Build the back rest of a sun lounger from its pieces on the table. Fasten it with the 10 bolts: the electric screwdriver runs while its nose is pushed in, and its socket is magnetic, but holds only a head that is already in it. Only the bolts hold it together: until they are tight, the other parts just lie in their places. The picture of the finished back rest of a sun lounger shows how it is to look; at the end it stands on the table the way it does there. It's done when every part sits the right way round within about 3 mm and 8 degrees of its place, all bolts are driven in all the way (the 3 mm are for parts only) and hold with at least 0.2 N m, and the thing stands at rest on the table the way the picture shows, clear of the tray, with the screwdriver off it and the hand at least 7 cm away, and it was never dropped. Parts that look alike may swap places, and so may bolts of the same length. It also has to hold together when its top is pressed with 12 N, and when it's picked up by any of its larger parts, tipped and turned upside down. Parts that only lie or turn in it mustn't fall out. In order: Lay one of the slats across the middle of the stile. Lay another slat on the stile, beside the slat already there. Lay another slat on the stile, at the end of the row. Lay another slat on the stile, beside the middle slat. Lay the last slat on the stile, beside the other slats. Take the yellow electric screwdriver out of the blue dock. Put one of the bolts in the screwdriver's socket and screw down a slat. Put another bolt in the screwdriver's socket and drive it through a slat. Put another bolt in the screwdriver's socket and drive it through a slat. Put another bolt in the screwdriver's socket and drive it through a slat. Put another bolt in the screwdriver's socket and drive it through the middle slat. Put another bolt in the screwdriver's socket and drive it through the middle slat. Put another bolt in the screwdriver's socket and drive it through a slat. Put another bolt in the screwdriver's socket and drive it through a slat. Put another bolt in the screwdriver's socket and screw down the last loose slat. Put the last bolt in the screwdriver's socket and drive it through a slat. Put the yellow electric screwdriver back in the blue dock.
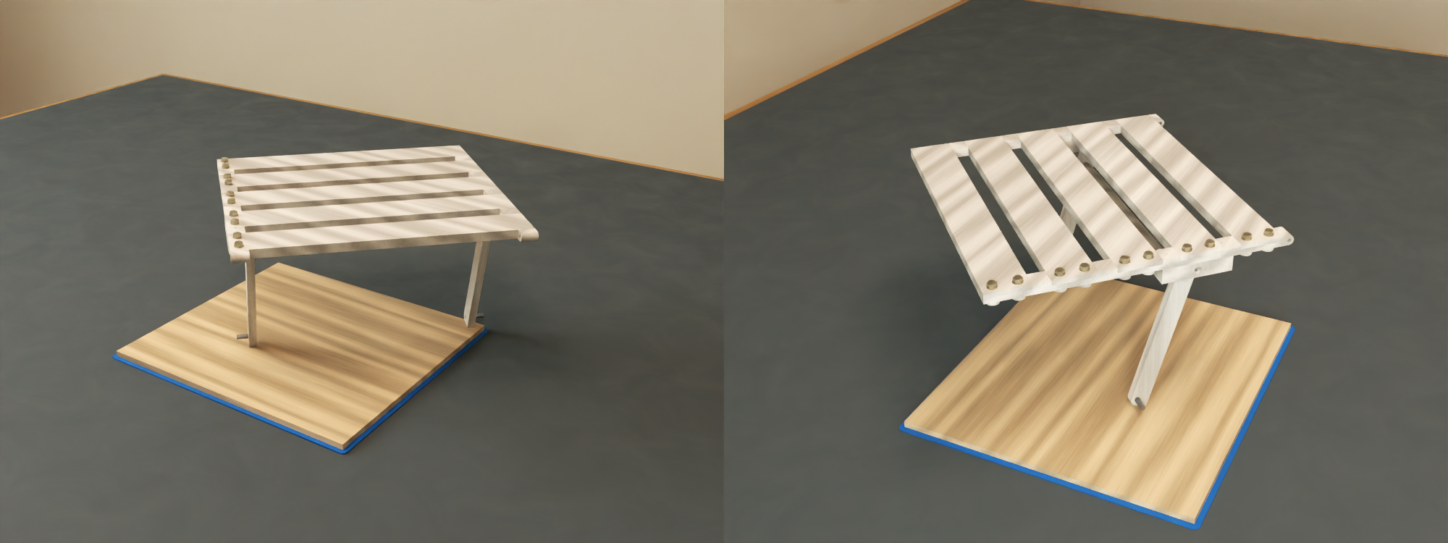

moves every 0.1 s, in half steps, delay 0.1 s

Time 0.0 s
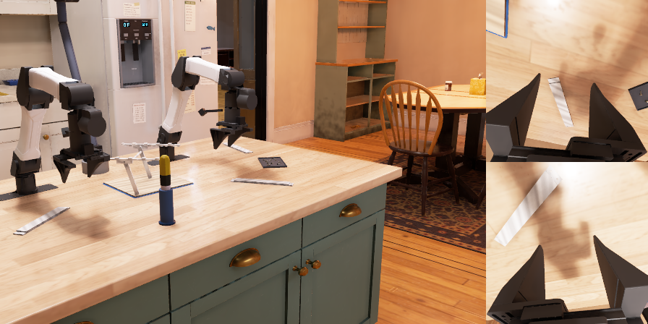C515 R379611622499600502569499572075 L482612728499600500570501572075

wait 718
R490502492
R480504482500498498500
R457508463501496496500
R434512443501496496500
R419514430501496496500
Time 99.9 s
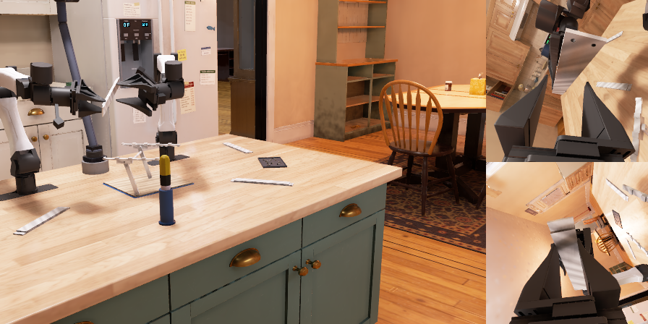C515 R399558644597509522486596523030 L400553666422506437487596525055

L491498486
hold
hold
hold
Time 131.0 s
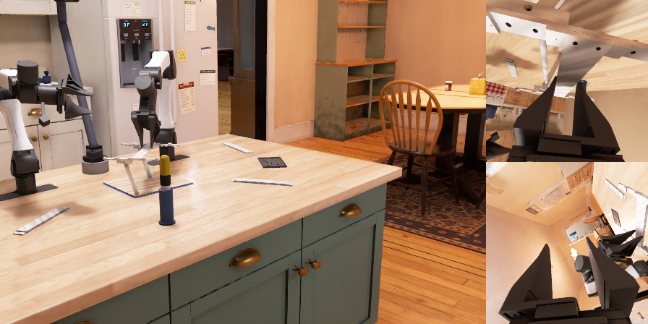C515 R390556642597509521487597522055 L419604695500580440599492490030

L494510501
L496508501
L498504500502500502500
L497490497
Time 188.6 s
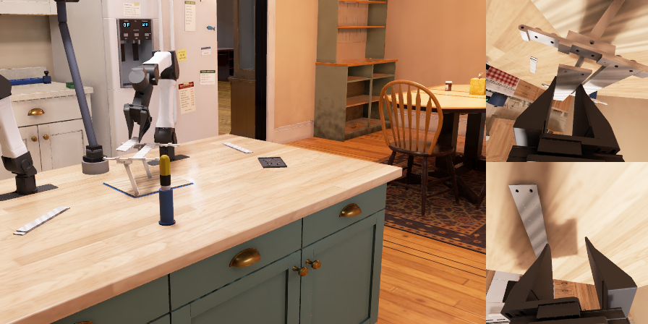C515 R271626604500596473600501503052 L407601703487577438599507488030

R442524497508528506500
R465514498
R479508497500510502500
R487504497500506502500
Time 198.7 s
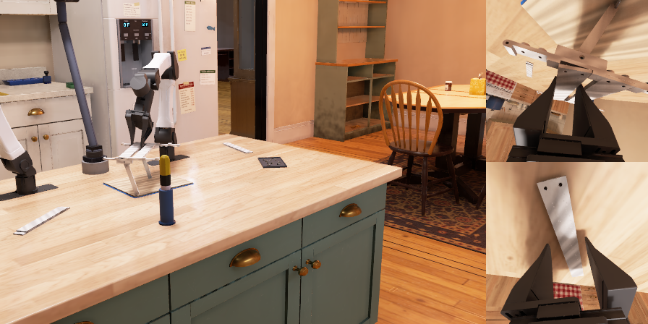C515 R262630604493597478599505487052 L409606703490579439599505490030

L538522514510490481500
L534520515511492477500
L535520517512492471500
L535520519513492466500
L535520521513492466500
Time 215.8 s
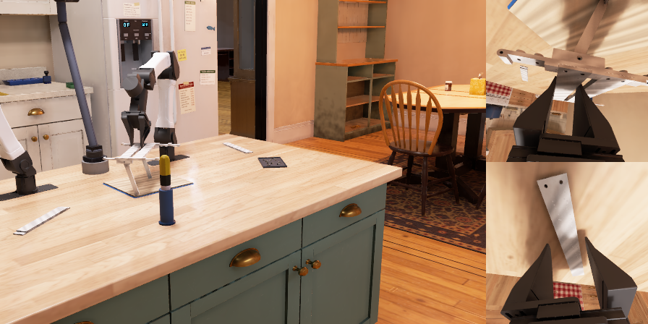C515 R262630603492597478599505488052 L409606703500579439599493489030

R510540498506500499500 L509508504503498497514
R507532496 L507506503503498497506
R504524499503500497500 L506506501
R502518502 L506502501502498498500
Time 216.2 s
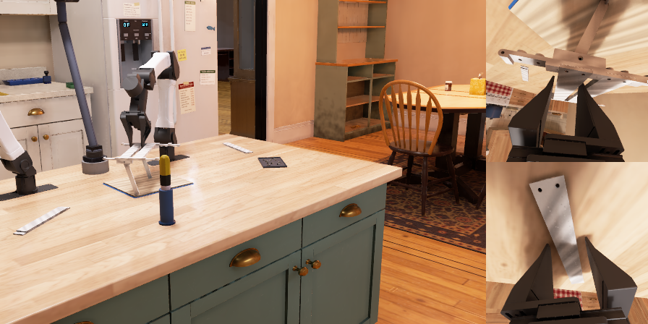C515 R262635602492598479599505488052 L409606703499579439599493490036

R500514502 L504490499
L502470498
R502512502502500498463 L502454498500500500500
L502450498
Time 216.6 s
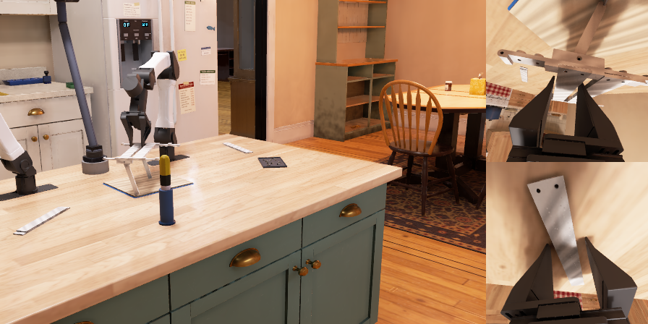C515 R262636603493598479599505488052 L409605703500580440599492489036

R502512502 L498460500
hold
L502488500
hold
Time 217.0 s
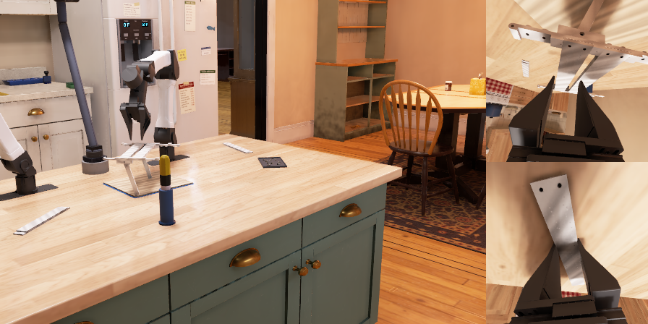C515 R262636602493598479599505488030 L409598703499579439599493489036

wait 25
R502500502502500500500
R502482500498500500500
R514468509498502500500
R538456522500504500500
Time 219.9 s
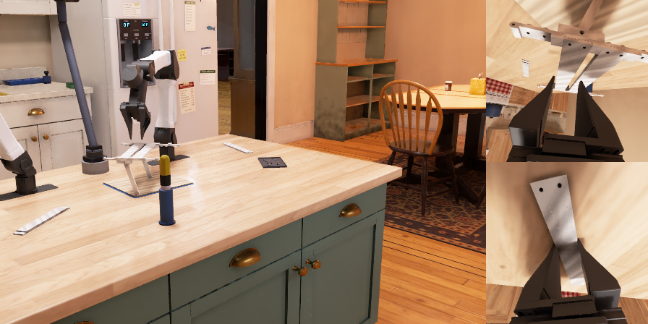C515 R263636603493598479599505488030 L409598703499580439599493489036

R562448537498506502500
R589448548499508504500
R605456558499510504500
R613470567499512504500
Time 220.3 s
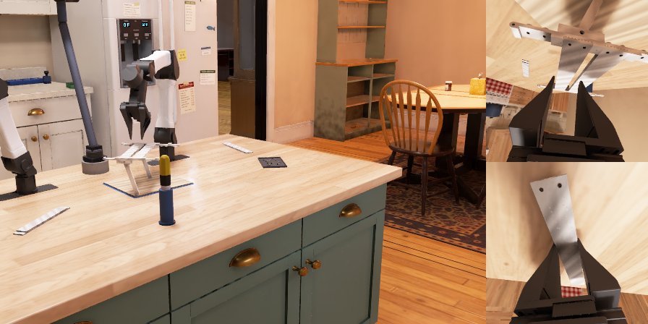C515 R273628608491597479599506484030 L409598703499580439599493489036

R615480573500512502500
R615486573500512502500
R614490571500510502500
R614494571500510502500
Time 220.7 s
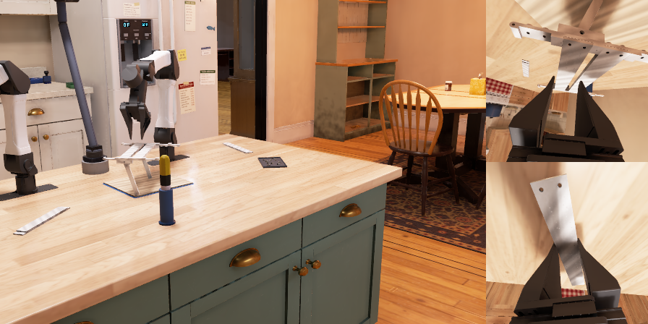C515 R293624619489597479597507478030 L409598703500580439599493489036

R613498573500510502500
R611500573500510502500
R606502572500510500500
R604504571500510500500
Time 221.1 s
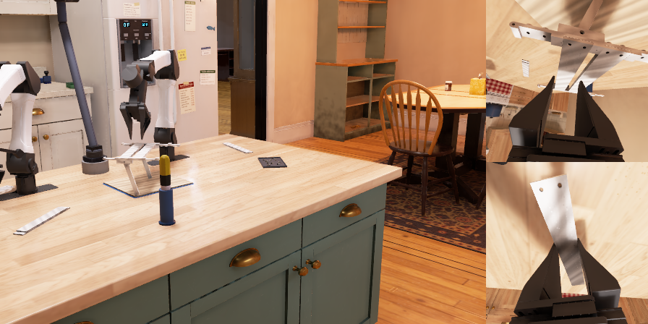C515 R313623631487597480596507473030 L409598703499580439599493489036

R603506573498510498500
R601510576498508498500
R597516575498508498500
R596522571500506498500
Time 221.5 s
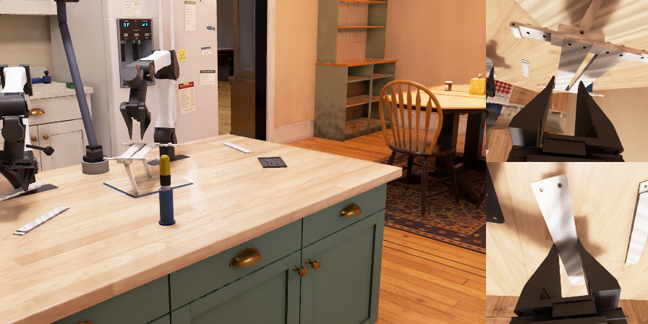C515 R332624642489597479595504468030 L409598703499580439599493489036

R595530565500506498500
R594536561500506498500
R581544558500506498500
R565548551498506498500
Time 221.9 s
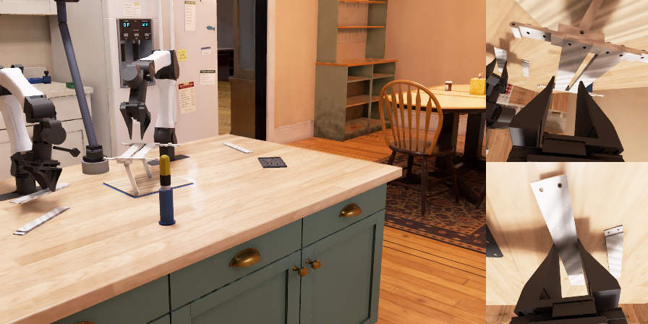C515 R349629653491597479593501464030 L409598703499580439599493489036

R542546540
R524540525
R509530512
hold
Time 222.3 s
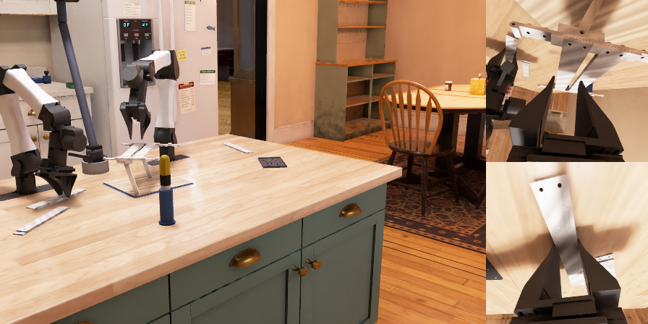C515 R357636660492597479593500462030 L409598703499580439599493489036

R498512500
hold
hold
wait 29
R496506501498500502522
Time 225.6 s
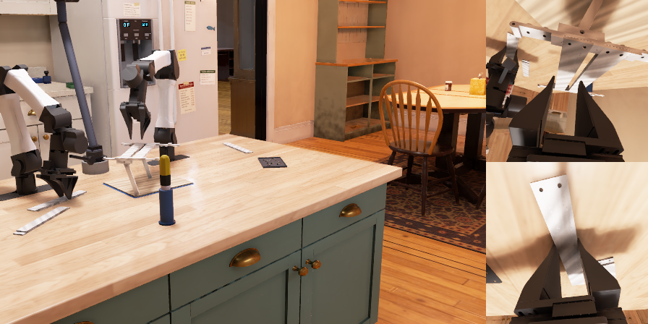C515 R357637660492597479593500462030 L409598703499580439599493489036

L500500498
hold
L502502500
R496502501 L500502498
R500488498500500500500 L488498492502502498500
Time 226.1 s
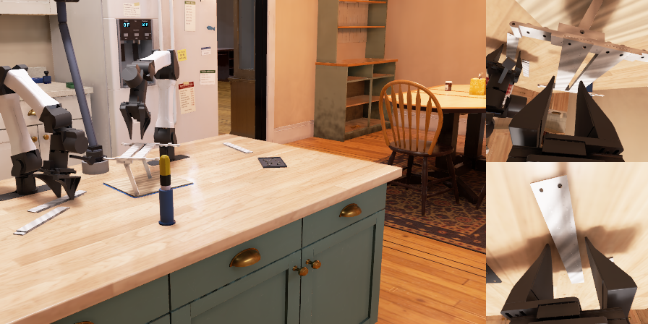C515 R357637660491597478593500462052 L409598703499580439599493489036

R503472493499502496500 L474492483502504498500
R508454482498502492500 L446480469501510496500
R515442466497506486500 L420472456499514496500
R521438440494508481500 L400472449499518494500
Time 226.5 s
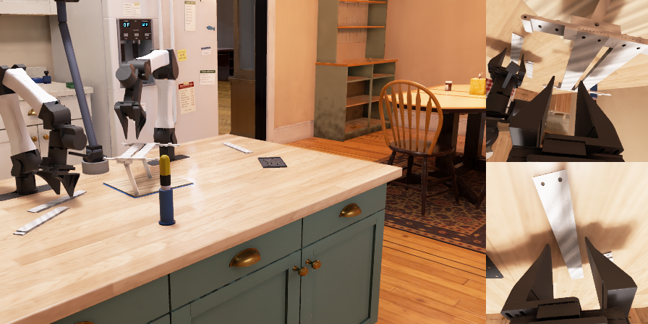C515 R357633658492597479592499462052 L404596700498580440599491486036

R527438420493512477500 L391484445501520494516
R529438409491514477500 L388502441503520493500
R534440404490516476500 L389522437505520495500
R537442401489516478500 L393542436505520497500
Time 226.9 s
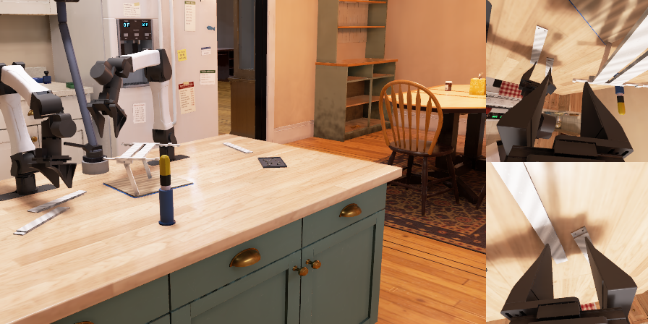C515 R362622643504596474587484454052 L383594689493580441595488472052

R539444399489516478500 L401558434508520498500
R542444396488518476500 L411574434508520500500
R544446394488520476500 L423584429508518500500
R544446396488520476500 L439596428509516502500
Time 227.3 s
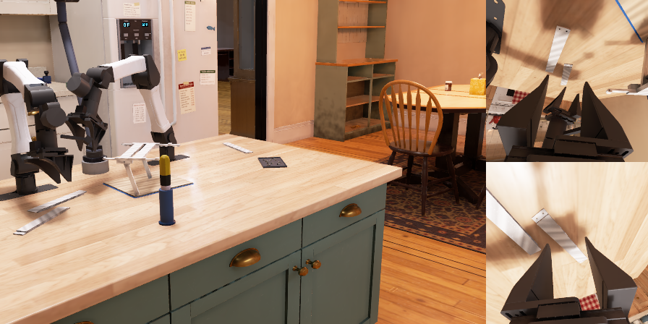C515 R367614629512594468580472448052 L370604679488583445592489463052

R544446396488520476500 L451602429509514502500
R548444393488520476500 L459608437509514502500
R549444391489520478500 L471604443509512502500
R549446389489520478500 L483586453507510503500
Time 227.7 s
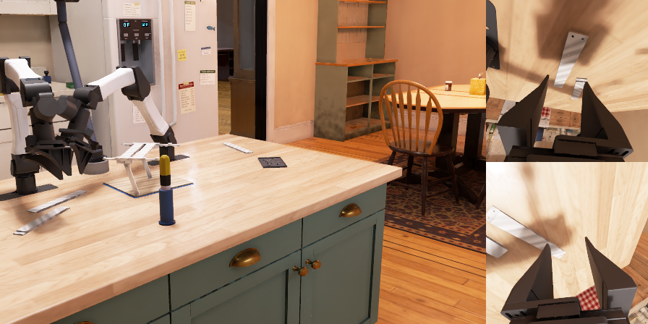C515 R375605612520589460570458441052 L362620669483586451589492455052

R547448389488518476500 L489562461
R543452392488518476500 L494536475500504502500
R541456399489518478500
R533466417492514483500
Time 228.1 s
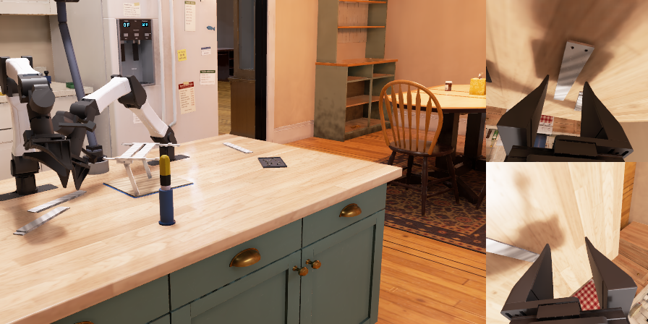C515 R382597594526584452557446438052 L360630664481587454587493452052

R521476440493510487500
R512486462
hold
R506496488499502496500
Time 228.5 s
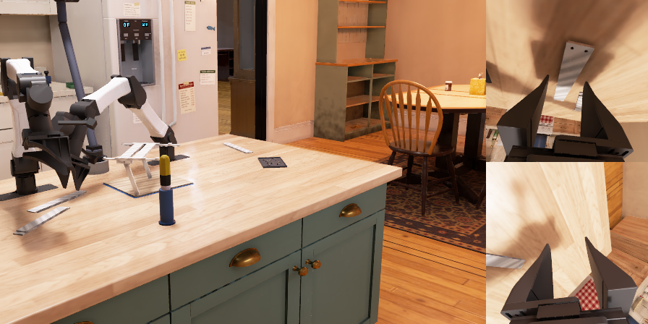C515 R386594586528580448551441437052 L360630664481587454587493452052

hold
hold
hold
hold
hold
hold
L498506490
hold
hold
hold
hold
hold
hold
hold
hold
hold
hold
hold
R504496491
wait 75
L498508490
L497514486
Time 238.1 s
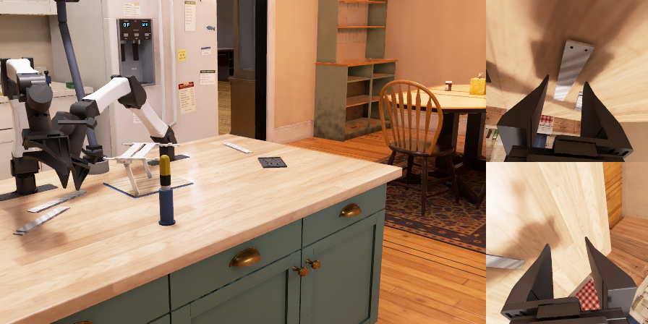C515 R386593585528580448550441437052 L360630664481587454587493452052

L494520481
L492526473500502500500
L489530468
L491530471
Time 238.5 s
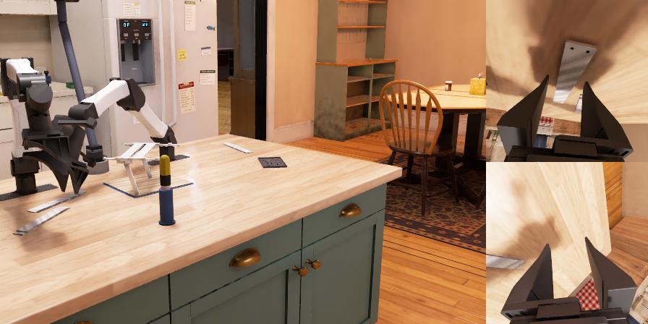C515 R386593585528580448550441437052 L359633660481587454587493451052

L496526482
L498520490
hold
L499512496
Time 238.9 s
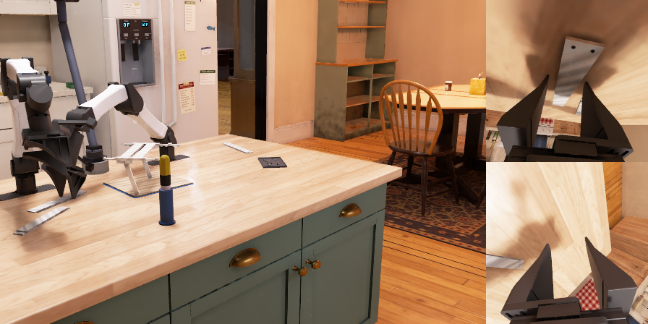C515 R386593585528580448550441437052 L358635659481587454587493451052

hold
L499512496502500500463
hold
hold
hold
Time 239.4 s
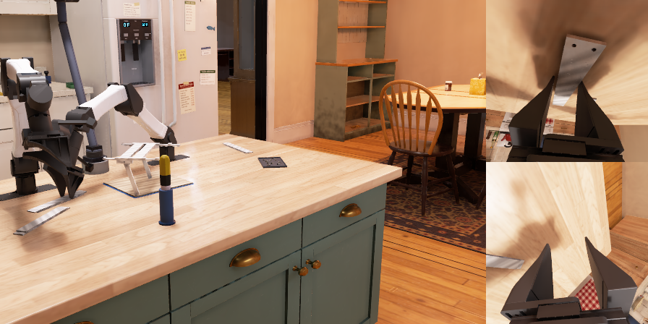C515 R386593585528580448550441437052 L358635658481587454587493451030

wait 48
L502502498500500500500
L502482498498498502500
L505462503498496502500
L517444519500492502500
L526420535500488502500
